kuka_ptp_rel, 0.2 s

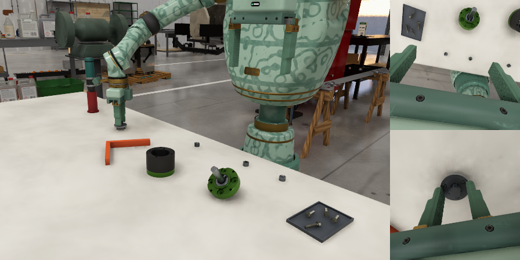R joints 50 52 -74 87 87 -81 108, 437 -338 31, 0 0 -100, -76 -65 0, 34. L joints 83 49 -74 105 127 -123 97, 465 243 293, 0 0 -100, 0 -100 0, 110. Torso joints 380. Base. Camera 976 602 367, -66 -68 -33, -73 69 3

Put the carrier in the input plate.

R: PTP_REL {A1 -0.01, A2 -0.15, A3 -0.01, A4 -0.29, A5 0.05, A6 0.02, A7 -0.13}
R: GRIP(0.0)
L: PTP_REL {A1 0.01, A2 -0.06, A3 -0.01, A4 -0.08, A5 0.00, A6 -0.02, A7 -0.01}
